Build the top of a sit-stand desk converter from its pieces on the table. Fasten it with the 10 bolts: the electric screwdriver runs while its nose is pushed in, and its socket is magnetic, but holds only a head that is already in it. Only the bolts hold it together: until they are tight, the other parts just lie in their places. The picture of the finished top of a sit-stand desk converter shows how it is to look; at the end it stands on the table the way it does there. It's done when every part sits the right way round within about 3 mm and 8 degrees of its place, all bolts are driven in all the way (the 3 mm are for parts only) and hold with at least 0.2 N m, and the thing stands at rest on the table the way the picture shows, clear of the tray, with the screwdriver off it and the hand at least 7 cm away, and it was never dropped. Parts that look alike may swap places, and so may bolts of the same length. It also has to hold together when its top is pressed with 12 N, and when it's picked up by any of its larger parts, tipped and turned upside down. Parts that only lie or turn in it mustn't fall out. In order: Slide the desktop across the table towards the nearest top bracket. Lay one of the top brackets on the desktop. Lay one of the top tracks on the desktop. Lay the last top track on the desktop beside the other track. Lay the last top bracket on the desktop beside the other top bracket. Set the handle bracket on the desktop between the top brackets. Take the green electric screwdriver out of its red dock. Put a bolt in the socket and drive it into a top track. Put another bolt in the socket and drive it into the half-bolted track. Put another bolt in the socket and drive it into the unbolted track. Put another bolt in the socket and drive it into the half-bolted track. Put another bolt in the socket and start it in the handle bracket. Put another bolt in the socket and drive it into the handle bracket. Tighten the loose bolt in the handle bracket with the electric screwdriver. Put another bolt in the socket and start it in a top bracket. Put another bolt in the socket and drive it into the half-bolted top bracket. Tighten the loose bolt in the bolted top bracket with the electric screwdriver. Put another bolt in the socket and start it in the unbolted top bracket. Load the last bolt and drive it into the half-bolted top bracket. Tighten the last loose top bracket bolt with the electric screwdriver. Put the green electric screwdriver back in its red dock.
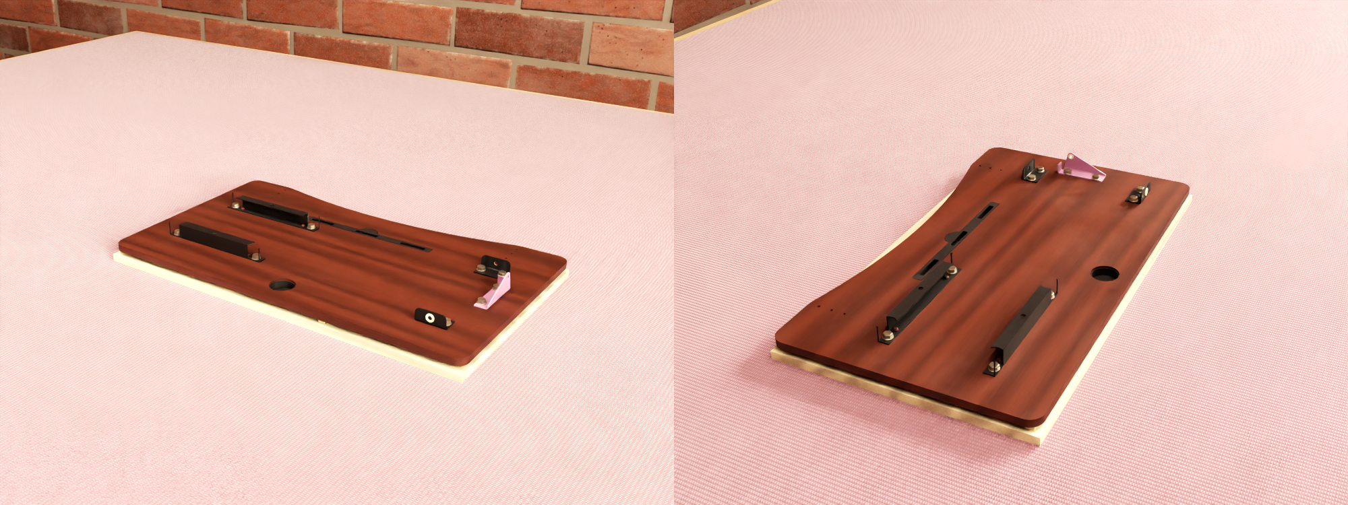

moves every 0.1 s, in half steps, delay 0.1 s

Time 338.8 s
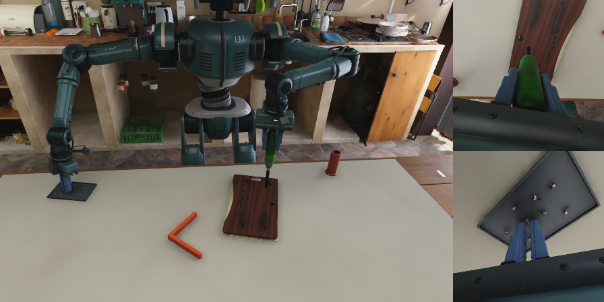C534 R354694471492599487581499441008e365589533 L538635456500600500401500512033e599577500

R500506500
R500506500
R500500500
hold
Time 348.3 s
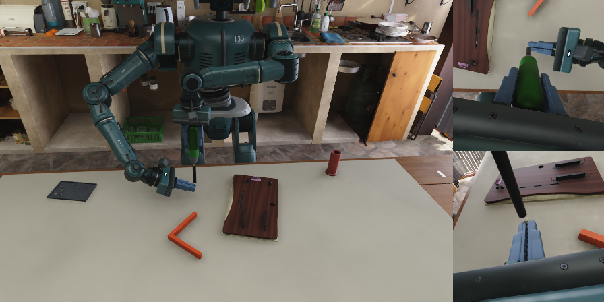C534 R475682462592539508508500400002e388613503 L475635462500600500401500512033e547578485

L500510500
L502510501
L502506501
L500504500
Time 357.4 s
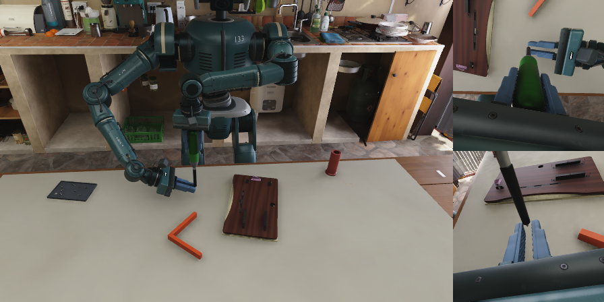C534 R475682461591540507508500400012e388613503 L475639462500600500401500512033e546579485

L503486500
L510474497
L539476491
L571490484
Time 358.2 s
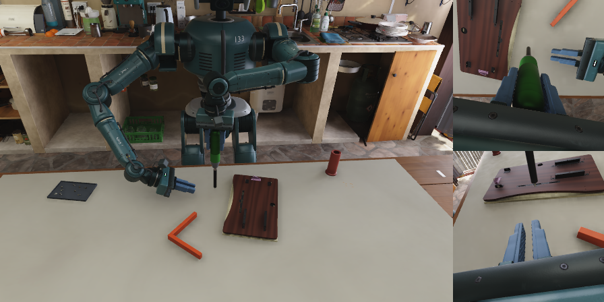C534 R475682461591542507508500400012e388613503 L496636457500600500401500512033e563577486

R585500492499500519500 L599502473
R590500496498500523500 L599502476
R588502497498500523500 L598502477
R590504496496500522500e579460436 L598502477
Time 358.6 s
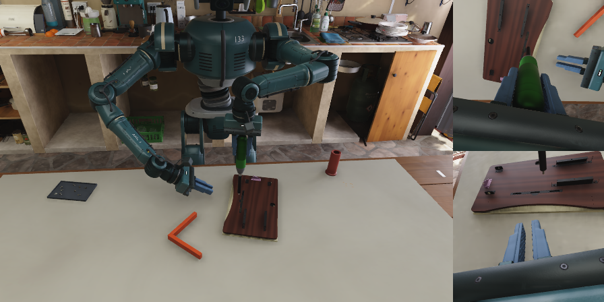C534 R495683460582556507508500400012e400608491 L519637450500600500401500512033e583578491

R591504494496500522500 L595504475
R590500491498500523500 L588506477
R589502493498500523500 L561516485
R589502493496500522500 L532528493
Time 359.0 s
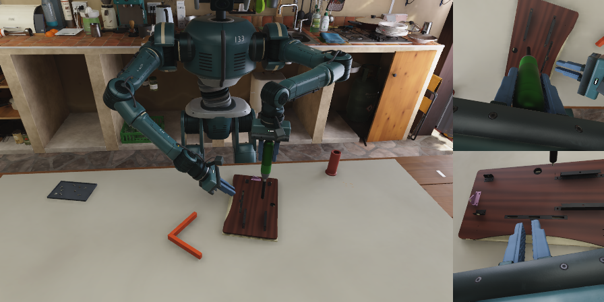C534 R512683458573568506508500400012e415600481 L536639446500600500401500512033e591579495

R572512496497500518500 L511528498
R550522499498500513500 L503516500
R526526502 L498506499
R508522503500502503500
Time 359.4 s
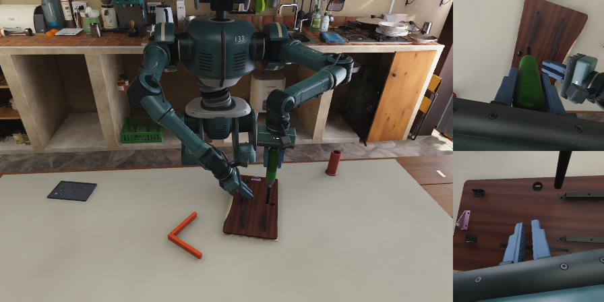C534 R526687458565576505509500400012e437594475 L539644446500600500401500512033e594582496

R499516502
hold
hold
hold
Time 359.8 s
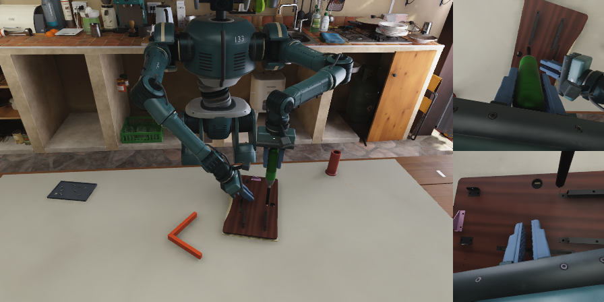C534 R526689458564576505508500400012e440596476 L539644445500600500401500512033e593582496

R499500502
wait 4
R500502500
R502506501
R502508501
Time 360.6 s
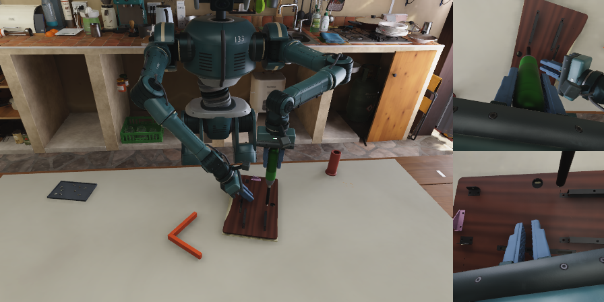C534 R526690458564576505508500400012e440597476 L539644445500600500401500512033e593582496

R502506501
R502506501
R502506501
R500500500
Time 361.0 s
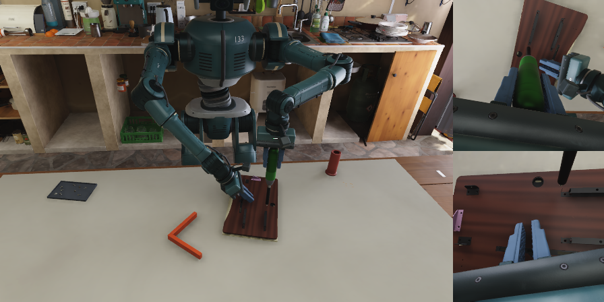C534 R527691458565576505508500400012e440598476 L539644446500600500401500512033e593582496

hold
hold
hold
hold
hold
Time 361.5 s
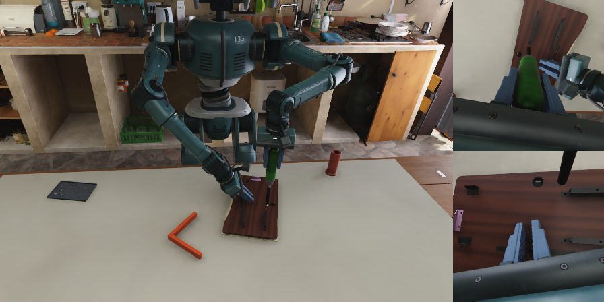C534 R527691458564576505508500400012e440598476 L539644445500600500401500512033e593582496

hold
hold
hold
hold
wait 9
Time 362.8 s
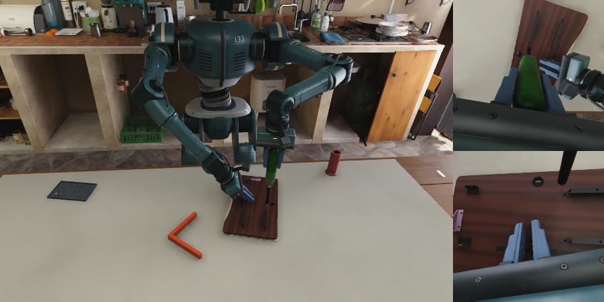C534 R527691458564576505508500400012e440598476 L539644445500600500401500512033e593582496

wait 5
R502500501
L498500496
L497504493
L497508493
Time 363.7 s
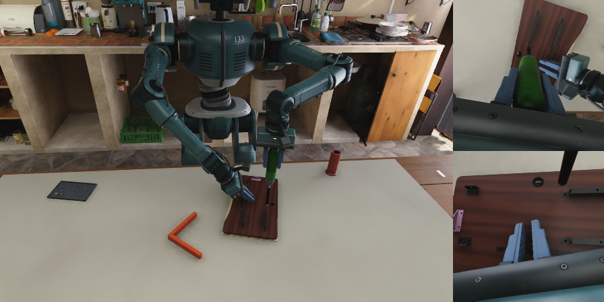C534 R527691458564576505508500400012e440598476 L538644445500600500401500512033e593582496

L497508493
L499506494
L498506496
L498508499
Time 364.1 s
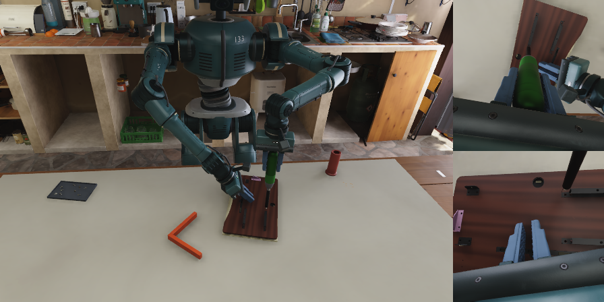C534 R527691458564576505508500400012e440598476 L538646444500600500401500512033e592583495

L498508499
L500508500
L500508500
L500506500
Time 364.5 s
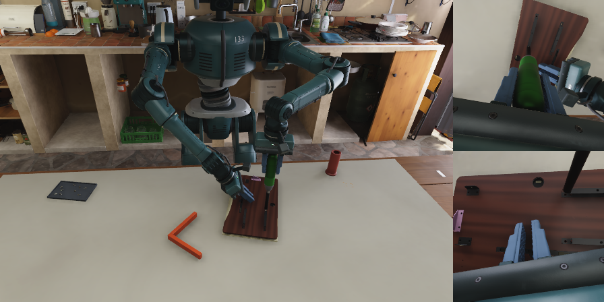C534 R527691458564576505508500400012e440598476 L538648443500600500401500512033e591584495

L500504500
L500504500
hold
L500502500
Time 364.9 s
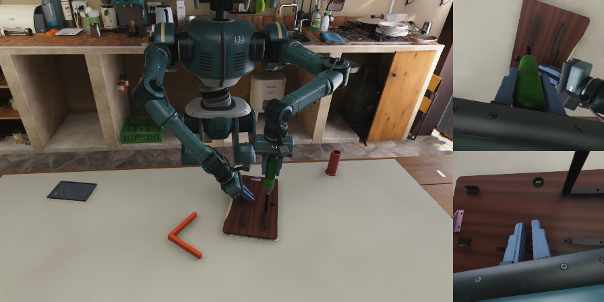C534 R527691458564576505508500400012e440598476 L538650443500600500401500512033e591585495

L500502500
L500504500
L500502500
L502504501
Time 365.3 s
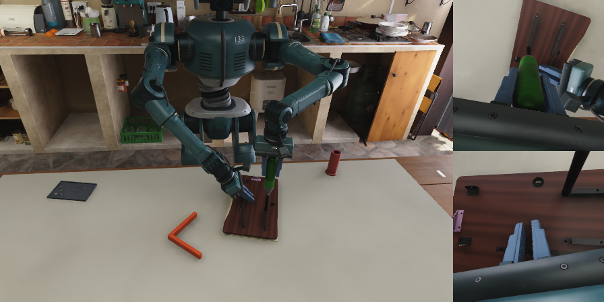C534 R527691458564576505508500400012e440598476 L538651443500600500401500512033e591585495

L500498500
hold
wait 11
L499500502
hold
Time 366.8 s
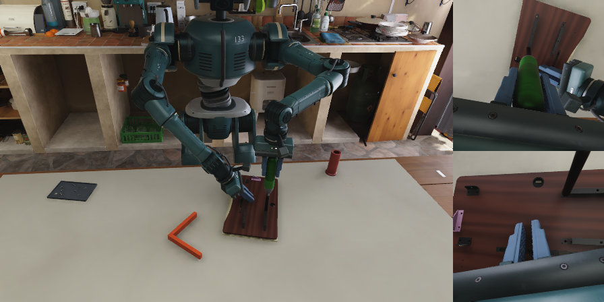C534 R527691458564576505508500400012e440598476 L538651443500600500401500512033e591585495

L497502500
L500502497
L501502498
L504502498
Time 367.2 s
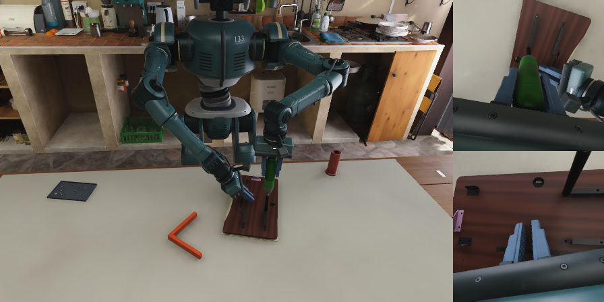C534 R527691458564576505508500400012e440598476 L538651443501600500401501512033e591585495

L504502501
L504500505
L501502506
L498500503
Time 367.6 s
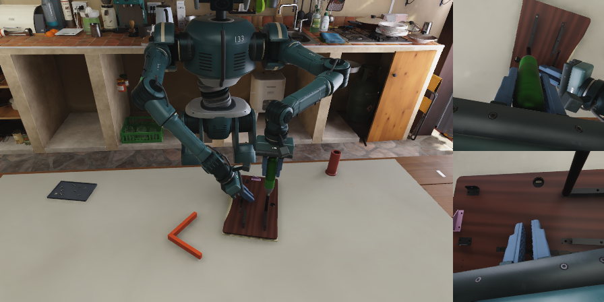C534 R527691458564576505508500400012e440598476 L538651444500600499401500513033e592586495

hold
L496502499
L497500498
L500500497
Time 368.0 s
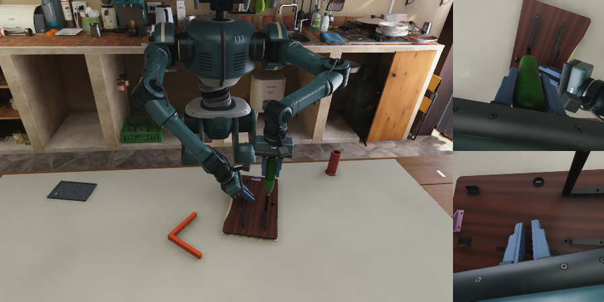C534 R527691458564576505508500400012e440598476 L538651443501600500401501512033e591585495

hold
L503500500
hold
L502500501
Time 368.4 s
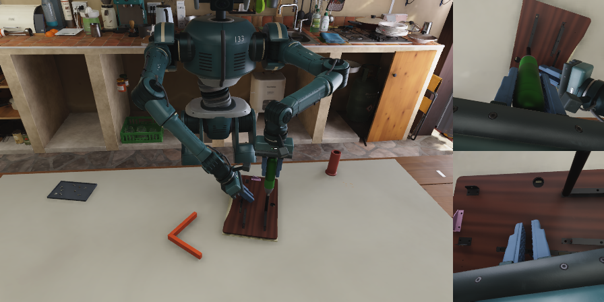C534 R527691458564576505508500400012e440598476 L538651443500600500401500512033e591585495

L499500502
hold
L500500500500500500500
hold
Le502532504
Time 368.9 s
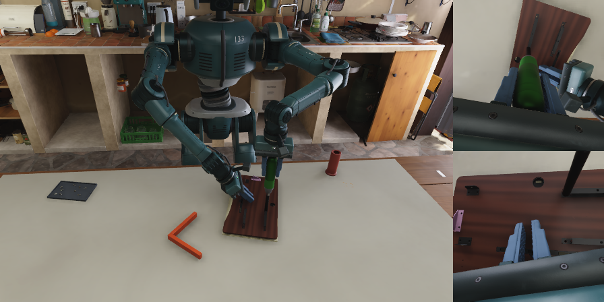C534 R527691458564576505508500400012e440598476 L538651443500600500401500512033e591585495

hold
hold
hold
hold
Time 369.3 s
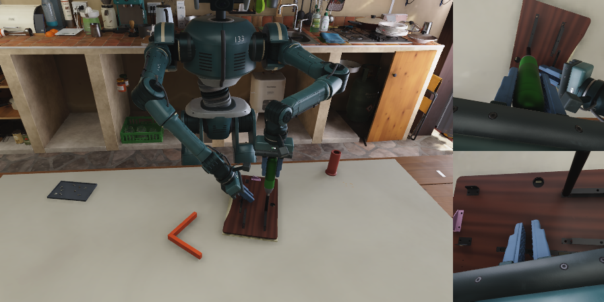C534 R527691458564576505508500400012e440598476 L538651443500600500401500512033e592589495

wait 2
L499500502
hold
L498502503
L497500500
L497500498
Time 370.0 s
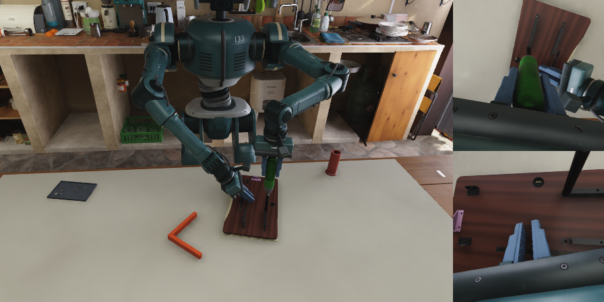C534 R527691458564576505508500400012e440598476 L538651444501600499401501512033e592589495

L501500496
L502500497
L506500499
L503500502
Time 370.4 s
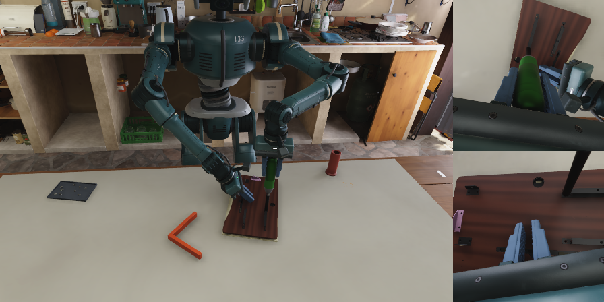C534 R527691458564576505508500400012e440598476 L538651443500600500401500512033e591589495

L502500504
L499500504
L498502503
L496502502
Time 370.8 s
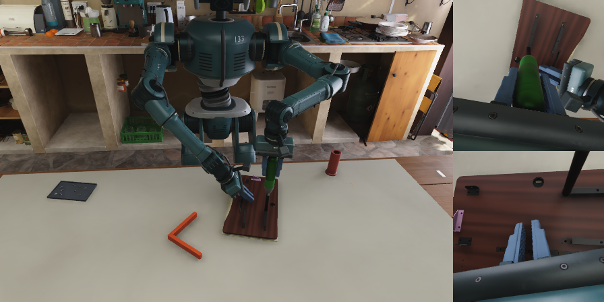C534 R527691458564576505508500400012e440598476 L538651444500600499401500512033e592589496

L496500499
L498500496
L500502497
L501500498
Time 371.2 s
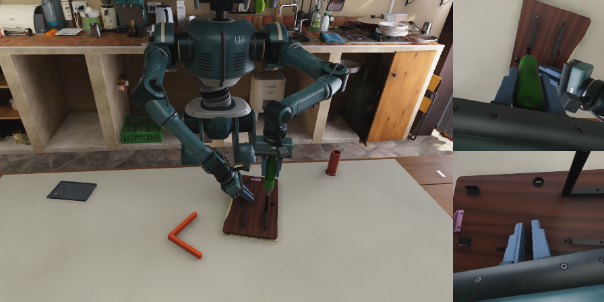C534 R527691458564576505508500400012e440598476 L538651443501600500401501512033e591589495

L502500501
hold
hold
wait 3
Le500524503
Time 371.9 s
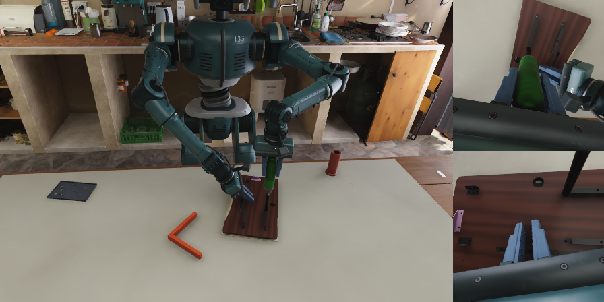C534 R527691458564576505508500400012e440598476 L538651443500600500401500512033e592589495

hold
hold
hold
hold
